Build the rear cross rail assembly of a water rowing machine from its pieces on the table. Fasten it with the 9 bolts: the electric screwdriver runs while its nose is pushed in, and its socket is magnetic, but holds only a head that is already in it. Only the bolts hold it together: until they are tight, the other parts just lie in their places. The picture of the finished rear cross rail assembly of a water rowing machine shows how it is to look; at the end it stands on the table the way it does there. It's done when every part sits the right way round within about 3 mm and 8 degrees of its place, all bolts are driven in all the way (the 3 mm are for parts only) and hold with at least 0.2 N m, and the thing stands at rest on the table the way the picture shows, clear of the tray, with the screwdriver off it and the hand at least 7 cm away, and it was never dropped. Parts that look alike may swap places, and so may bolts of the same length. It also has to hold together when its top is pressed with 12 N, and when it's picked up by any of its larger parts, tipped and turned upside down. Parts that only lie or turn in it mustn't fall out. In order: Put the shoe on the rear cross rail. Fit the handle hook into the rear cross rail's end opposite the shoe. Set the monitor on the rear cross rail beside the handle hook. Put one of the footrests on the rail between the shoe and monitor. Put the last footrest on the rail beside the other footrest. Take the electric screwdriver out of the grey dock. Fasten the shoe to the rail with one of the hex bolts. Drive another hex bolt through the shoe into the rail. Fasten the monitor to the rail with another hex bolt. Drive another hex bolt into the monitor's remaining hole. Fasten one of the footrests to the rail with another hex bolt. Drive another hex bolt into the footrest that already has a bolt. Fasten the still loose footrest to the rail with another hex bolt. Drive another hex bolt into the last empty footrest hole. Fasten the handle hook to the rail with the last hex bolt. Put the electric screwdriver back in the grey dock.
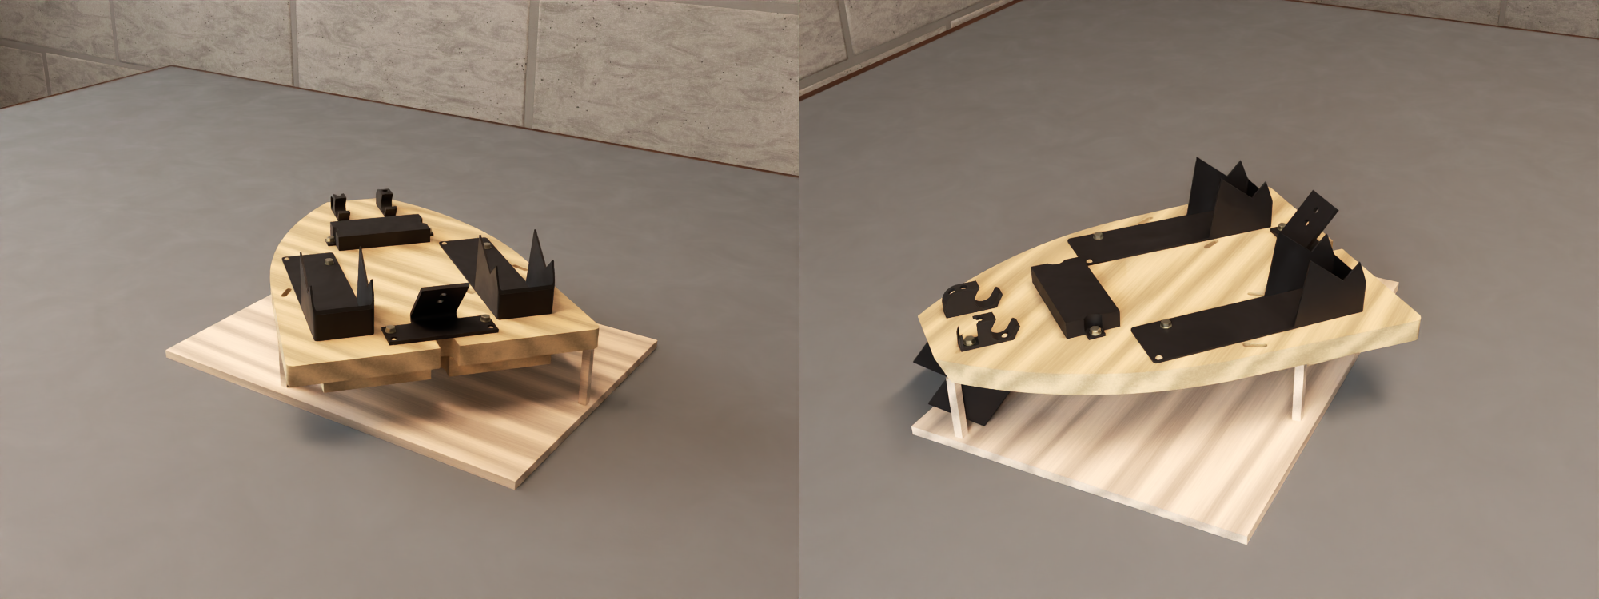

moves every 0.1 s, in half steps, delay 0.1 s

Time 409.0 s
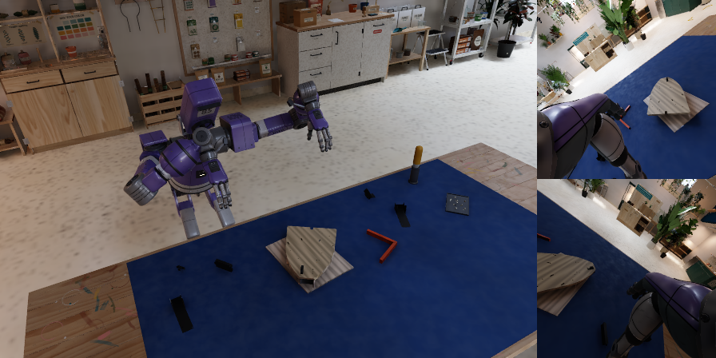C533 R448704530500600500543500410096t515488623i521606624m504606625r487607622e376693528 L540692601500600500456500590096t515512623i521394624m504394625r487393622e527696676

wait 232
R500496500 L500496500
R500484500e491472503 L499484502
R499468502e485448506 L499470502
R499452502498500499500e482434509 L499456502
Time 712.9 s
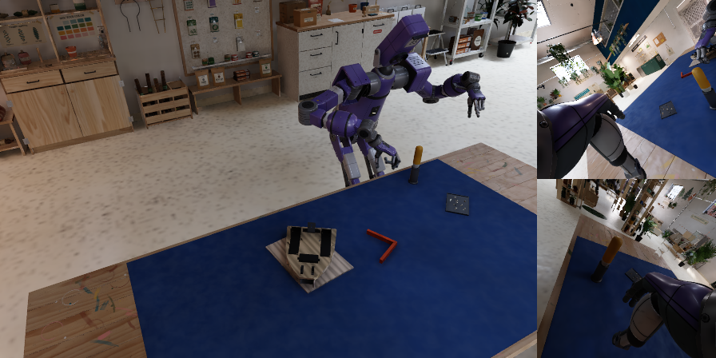C533 R625740630500600500599500487055t515512625i524583625m506582626r490540566e537687667 L752714702497590457507543590064t515507625i515399625m506456574r490460566e733722799

B494519500
B495517500
B496515500
B497513500
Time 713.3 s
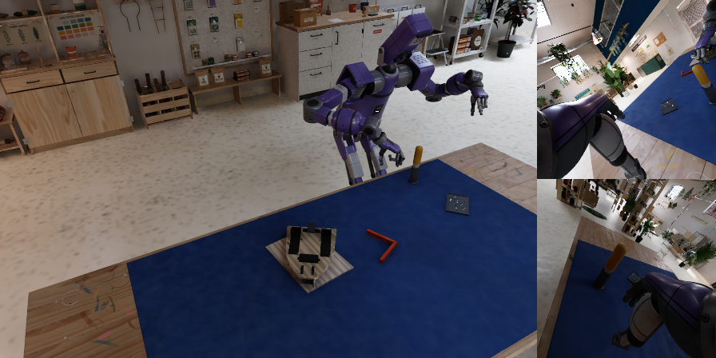C533 R632740635500600500599499487055t515512625i524583625m506582626r490540566e543687673 L758714707497590457507543590064t515507625i515399625m506456574r490460566e739722804

B497511500
B498508500
B499505500
B499503500
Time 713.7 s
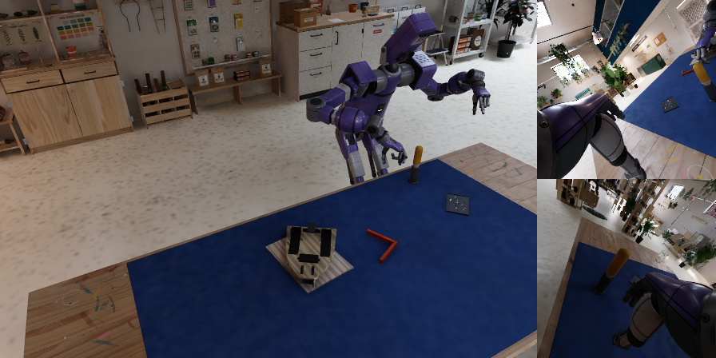C533 R635740638500600500599500487055t515512625i524583625m506582626r490540566e547687676 L762714710497590457507543590064t515507625i515399625m506456574r490460566e743722807

hold
hold
hold
hold
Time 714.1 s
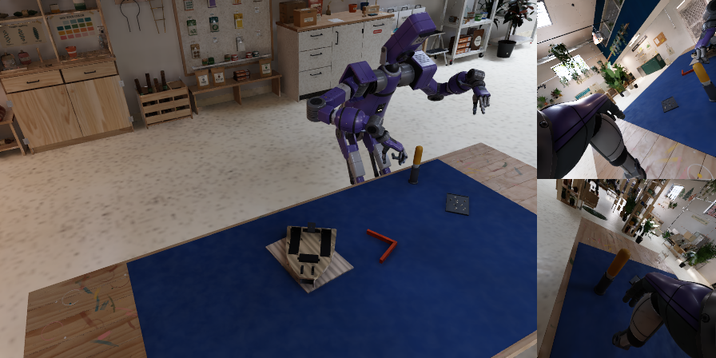C533 R635740638500600500599499487055t515512625i524583625m506582626r490540566e547687676 L762714710497590457507543590064t515507625i515399625m506456574r490460566e744722808

hold
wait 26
Rt500498500i500501500m500501500 L498502499
R506500496501508496500 L489508490506500508500
R511500491505516491500t500497500i500502500m500503500 L475514479511498516500
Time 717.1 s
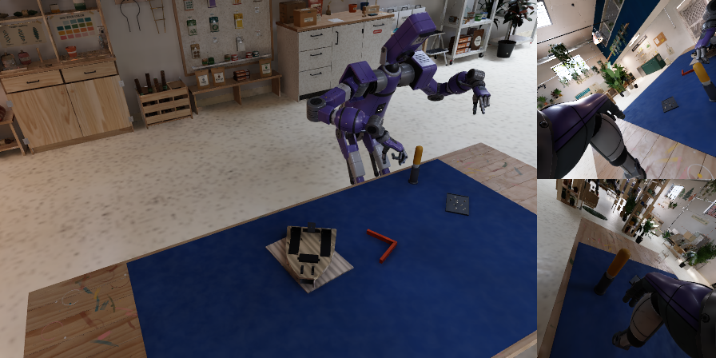C533 R635740638500600500599499487056t515512625i524583625m506582626r490540566e547687676 L762714710497590457507543590064t515507625i515399625m506456574r490460566e743722808

R518500485509526484500t500496500i500503500m500504500 L457524465517498525500
R521500480511534478500t500497500m500503500 L442536453523498533500
R524504478513542473500t500495500i500505500m500505500 L432542444525498538500
R526506479514544469500t501497500i500503500m500503500 L427544440525498540500
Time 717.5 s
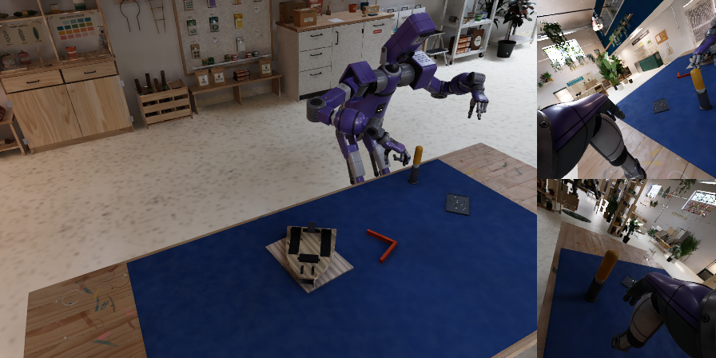C533 R639740635511599505595491470063t514508625i524586625m507586625r490540566e547687677 L753719704482593468500532595064t515507625i515399625m506456574r490460566e749717805

R527504482518544466500t501493500i500507500m500507500 L425546440525498538500
R525502483518542464500t500497500i500503500m500503500 L425548440524498535500e540480437
R521504488519538462500t500492500i500507500m500507500 L426548442521496532500
R519506494519534460500t500496500i500503500m500503500 L424546442517496531500
